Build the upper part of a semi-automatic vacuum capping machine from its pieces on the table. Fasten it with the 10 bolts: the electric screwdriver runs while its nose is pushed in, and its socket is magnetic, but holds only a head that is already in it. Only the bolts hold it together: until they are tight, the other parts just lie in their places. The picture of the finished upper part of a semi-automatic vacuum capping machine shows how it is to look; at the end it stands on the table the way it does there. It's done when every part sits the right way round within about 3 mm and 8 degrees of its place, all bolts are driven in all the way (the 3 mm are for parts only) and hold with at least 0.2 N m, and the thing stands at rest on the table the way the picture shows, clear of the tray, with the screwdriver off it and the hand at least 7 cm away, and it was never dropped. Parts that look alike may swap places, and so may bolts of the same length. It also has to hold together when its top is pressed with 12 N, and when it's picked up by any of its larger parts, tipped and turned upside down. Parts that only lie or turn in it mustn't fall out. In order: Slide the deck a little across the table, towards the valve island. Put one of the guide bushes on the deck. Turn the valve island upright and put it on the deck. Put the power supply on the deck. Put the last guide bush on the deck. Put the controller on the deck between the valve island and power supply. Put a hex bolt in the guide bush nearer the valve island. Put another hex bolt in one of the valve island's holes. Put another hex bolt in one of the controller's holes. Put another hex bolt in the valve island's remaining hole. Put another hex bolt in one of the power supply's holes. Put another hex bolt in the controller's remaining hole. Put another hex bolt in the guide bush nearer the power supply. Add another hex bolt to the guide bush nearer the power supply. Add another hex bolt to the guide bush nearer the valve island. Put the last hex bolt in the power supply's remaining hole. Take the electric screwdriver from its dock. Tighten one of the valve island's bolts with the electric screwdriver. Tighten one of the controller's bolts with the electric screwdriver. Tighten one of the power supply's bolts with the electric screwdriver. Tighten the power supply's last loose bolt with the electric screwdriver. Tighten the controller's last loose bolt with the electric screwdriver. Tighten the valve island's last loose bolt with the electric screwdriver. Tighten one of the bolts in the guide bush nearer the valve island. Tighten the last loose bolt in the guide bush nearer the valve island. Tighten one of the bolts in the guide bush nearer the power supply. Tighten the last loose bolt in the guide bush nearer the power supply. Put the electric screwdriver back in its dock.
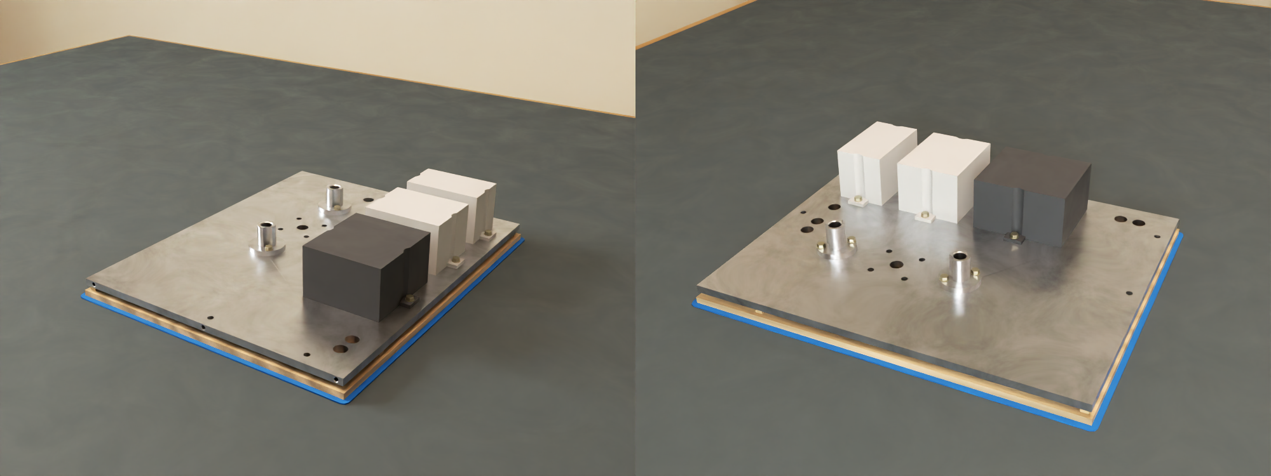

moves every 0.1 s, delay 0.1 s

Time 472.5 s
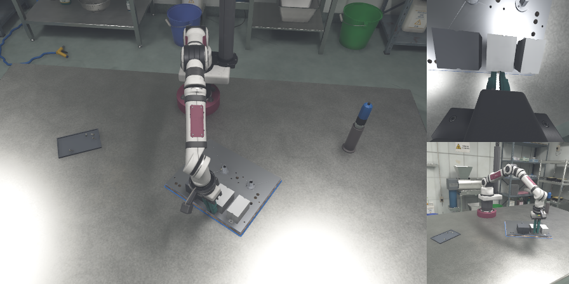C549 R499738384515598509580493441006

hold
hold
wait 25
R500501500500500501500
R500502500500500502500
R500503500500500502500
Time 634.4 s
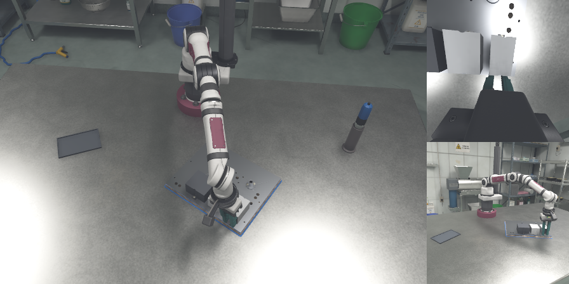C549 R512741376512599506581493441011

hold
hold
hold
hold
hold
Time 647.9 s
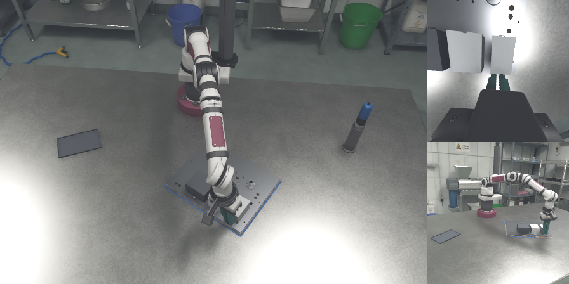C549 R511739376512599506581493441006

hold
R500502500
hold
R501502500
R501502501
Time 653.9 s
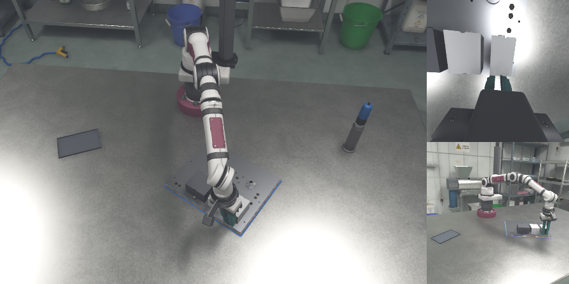C549 R512741376513599506581493441011

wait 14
R500500500500500500489
hold
hold
hold
hold
hold
hold
hold
hold
hold
R500499500
R500497500
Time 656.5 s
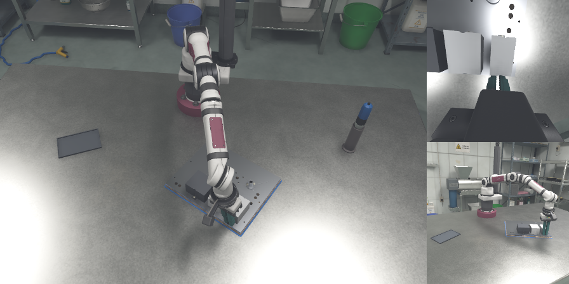C549 R512741376513599506581493441006

R500495500
R500494500
R500495500
hold
hold
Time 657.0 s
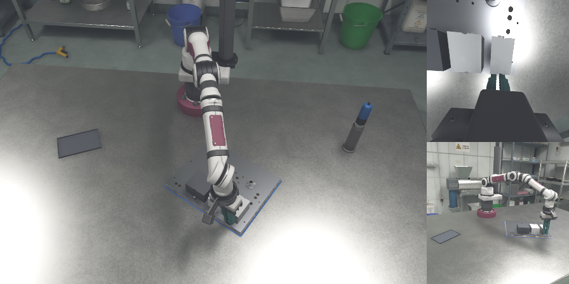C549 R512738376513599506581493441006

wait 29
R499500500
hold
hold
hold
hold
hold
hold
hold
hold
hold
hold
hold
hold
hold
hold
hold
hold
hold
hold
hold
hold
hold
hold
hold
hold
hold
hold
hold
hold
R500500500499500500500
R500501500497500499500
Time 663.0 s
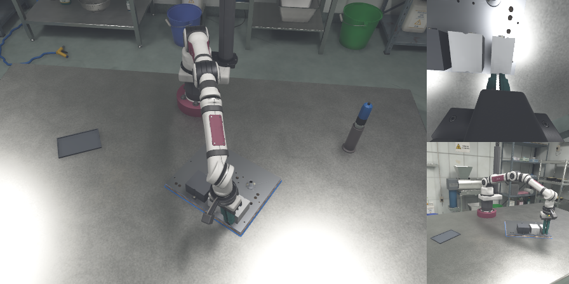C549 R511738376513599506581493441006

R500501500497500499500
R500501500
R500503500
R500503500
R500503500
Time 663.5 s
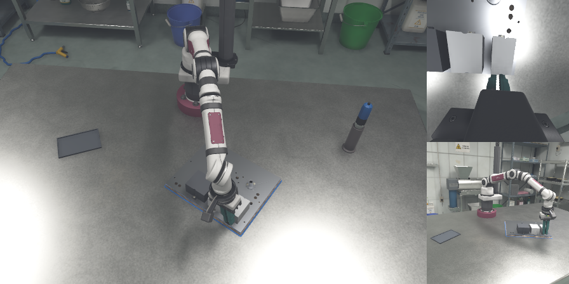C549 R511739376514599503581491442006

R499504500
R500499500
hold
hold
hold
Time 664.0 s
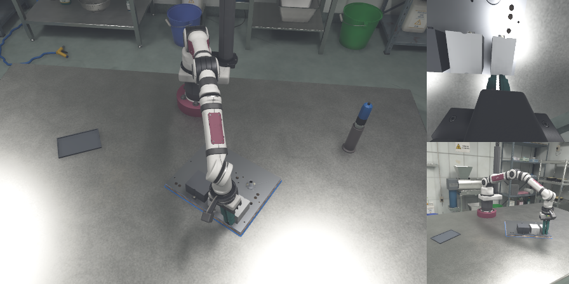C549 R511739376513599503581491441006

hold
hold
hold
R500501500
hold
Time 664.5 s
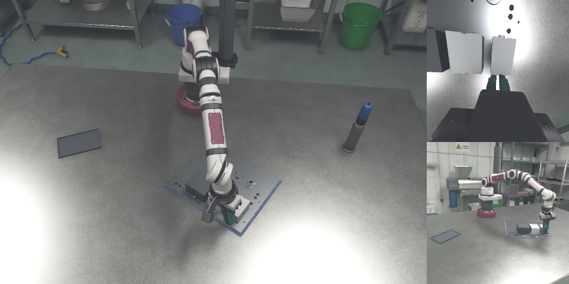C549 R511740376513599503581491441006

R500501500
R500501501
hold
R500500500
hold
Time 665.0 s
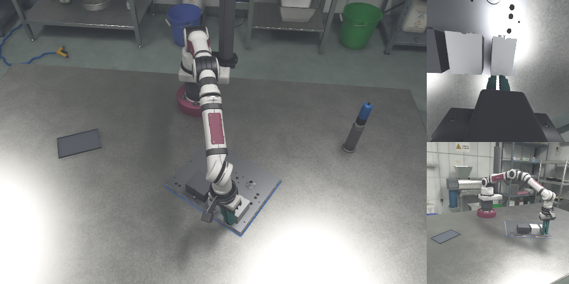C549 R511740376513599503581491441006

R501501499
hold
R501500500
hold
hold
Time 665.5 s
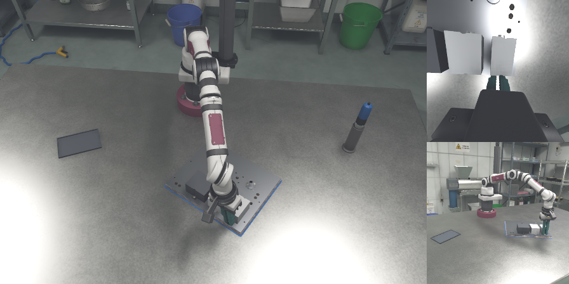C549 R512740376513599503581491441006

R500501500
hold
R500502500
hold
R499502500
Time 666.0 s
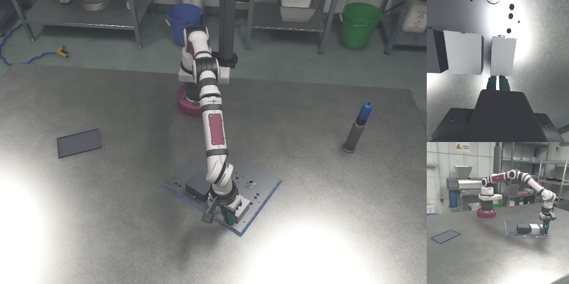C549 R512740376513599503581491441006

hold
hold
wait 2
R499501500500500500514
R499501500500500500505
hold
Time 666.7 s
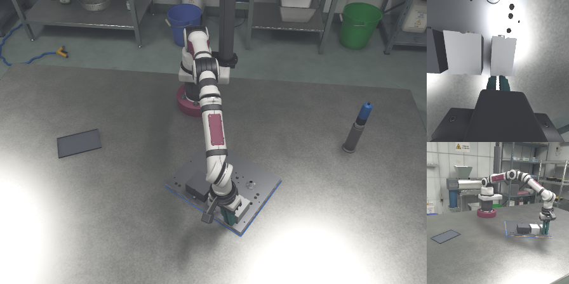C549 R512740376514599503580490441006

hold
hold
hold
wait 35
R500500500500500500489
hold
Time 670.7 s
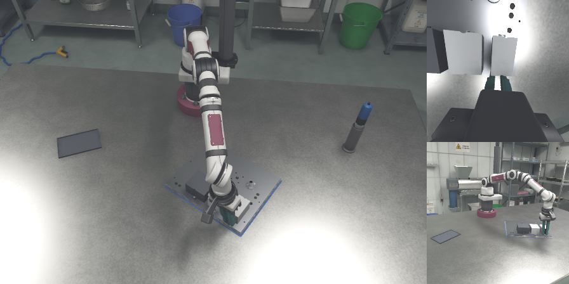C549 R511741376514599503580490441011

hold
hold
hold
hold
hold
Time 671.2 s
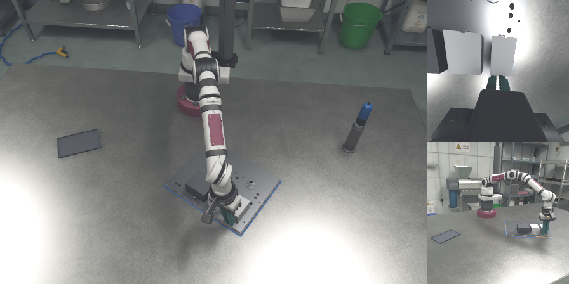C549 R511741376514599503580490441006

hold
hold
hold
R500499500
R500497500
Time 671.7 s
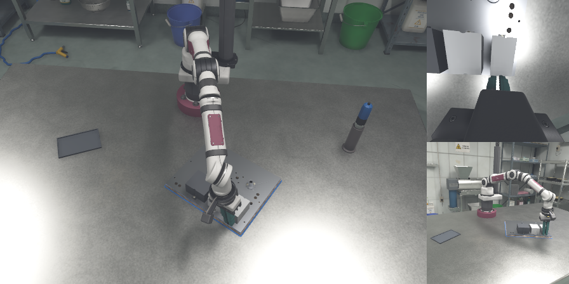C549 R511741376514599503580490441006

R501495500
R501494500
R501495500
hold
hold
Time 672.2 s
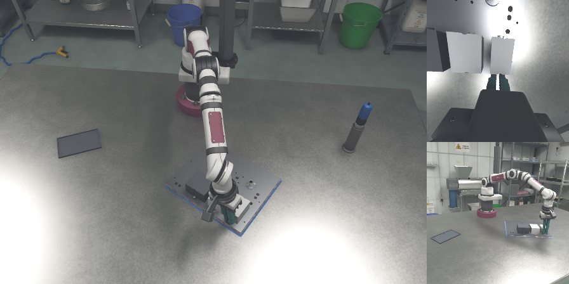C549 R512738376514599503580490441006

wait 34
R499500500
hold
R499501500
hold
hold
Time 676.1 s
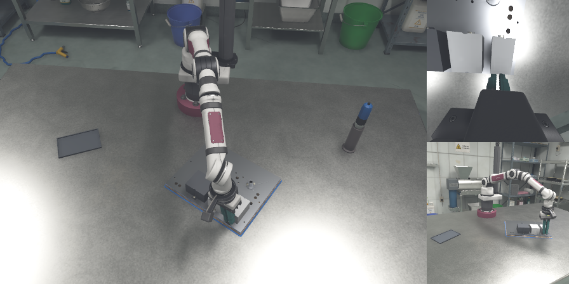C549 R511739376514599503580490441006

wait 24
R500500500500500501500
R500500500500500503500
R500500500500500504500
R500501500
R500503500
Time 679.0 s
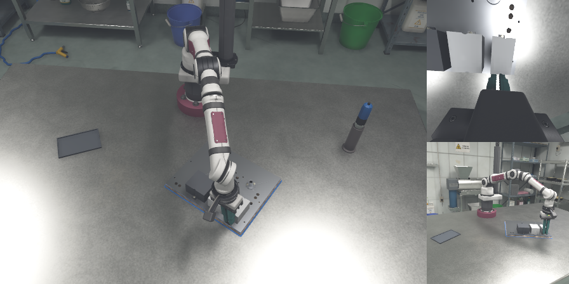C549 R511739376510599503581494441006

R500503500
R500503500
R500504500
hold
hold
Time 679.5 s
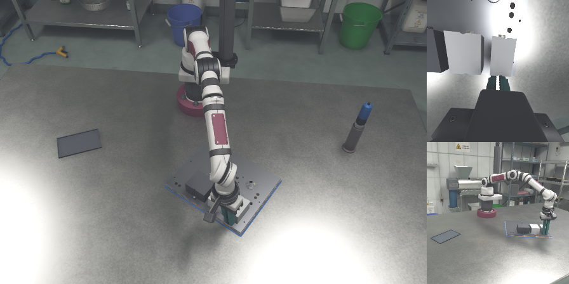C549 R511740376510599503581494441006

R500500500500500500514
R500500500500500500505
hold
hold
hold
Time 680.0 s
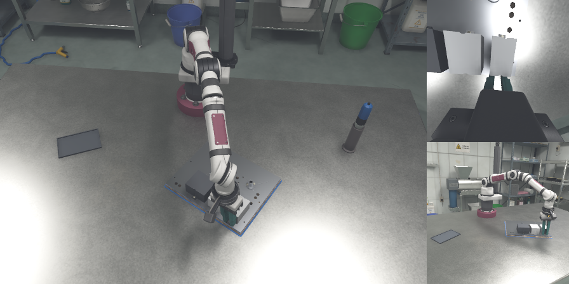C549 R511740376510599503581494441011

hold
hold
hold
hold
hold
